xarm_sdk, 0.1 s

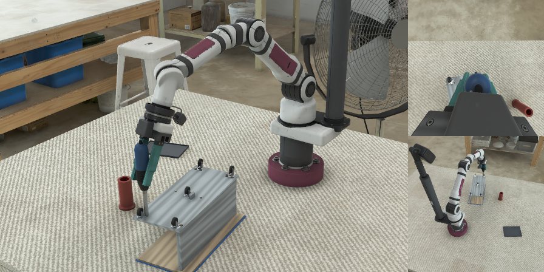R 597 -71 230, 42 -5 -90, -11 -99 0, 32. Camera 1475 824 887, -71 -57 -41, -61 79 -3
arm.set_servo_cartesian([596.7, -70.6, 229.6, -180.0, -25.2, -6.5])
arm.set_gripper_position(344)

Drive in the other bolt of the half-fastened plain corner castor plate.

arm.set_servo_cartesian([596.7, -70.6, 228.6, -179.9, -25.2, -6.6])
arm.set_gripper_position(4)
